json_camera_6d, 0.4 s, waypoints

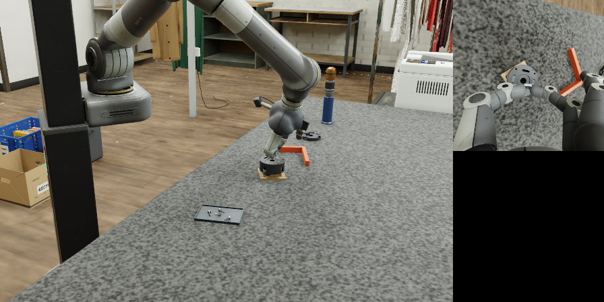R 147 -3 1391, -15 70 70, 51 -55 66, 6, tips 0 -16 159, 30 105 170, 0 13 160, -30 105 171. Base. Camera 1339, 0 -93 -36
{"arm": {"position": [0.147, -0.003, 1.391], "rotation": [-0.849, -0.455, 0.269, 0.506, -0.553, 0.662], "gripper": 0.006, "thumb": [0.000, -0.016, 0.159], "index": [0.030, 0.105, 0.170], "middle": [0.000, 0.013, 0.160], "ring": [-0.030, 0.105, 0.171]}, "base": [0.000, 0.000, 0.000]}

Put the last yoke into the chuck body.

{"arm": {"position": [0.138, -0.003, 1.396], "rotation": [-0.845, -0.460, 0.272, 0.513, -0.557, 0.653], "gripper": 0.000, "thumb": [0.000, -0.010, 0.156], "index": [0.030, 0.100, 0.173], "middle": [0.000, 0.004, 0.156], "ring": [-0.030, 0.101, 0.174]}, "base": [0.000, 0.000, 0.000]}
